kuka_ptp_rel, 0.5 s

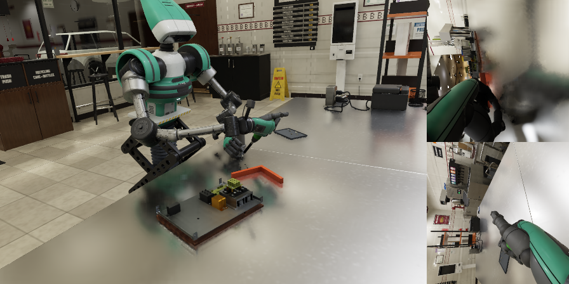R joints 43 30 -30 81 113 -50 50, 596 -46 184, -17 96 21, 83 25 -50, 0, tips 66 95 80, 22 46 77, 5 44 76, -11 41 75, -29 45 75. L joints 45 22 -70 103 9 -43 -25, 496 -105 3, 75 0 -66, 0 100 0, 0, tips 17 -39 106, 19 -51 108, 7 -45 65, -10 -42 59, -22 -41 53. Torso joints 209. Base. Camera 1034 -1159 484, -51 80 -32, 85 52 -6

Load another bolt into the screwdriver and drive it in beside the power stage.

R: PTP_REL {A1 -1.05, A2 -0.28, A3 0.25, A4 -0.27, A5 0.18, A6 0.01, A7 -1.29}
